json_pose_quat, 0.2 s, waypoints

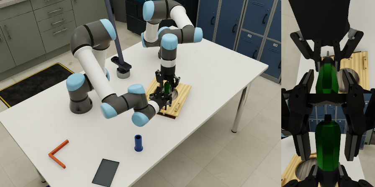R 559 -154 237, -25 95 -19, 97 25 -1, 30. L 557 -148 289, 0 -2 -100, -97 -23 0, 54. Camera 1286 -1002 1202, -56 51 -65, 69 72 -3
{"right": {"position": [0.559, -0.154, 0.237], "rotation": [0.506, -0.474, -0.609, -0.386], "gripper": 0.030}, "left": {"position": [0.557, -0.148, 0.289], "rotation": [0.007, 0.785, -0.620, 0.007], "gripper": 0.054}}

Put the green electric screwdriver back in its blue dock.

{"right": {"position": [0.559, -0.154, 0.238], "gripper": 0.018}, "left": {"position": [0.557, -0.148, 0.299]}}
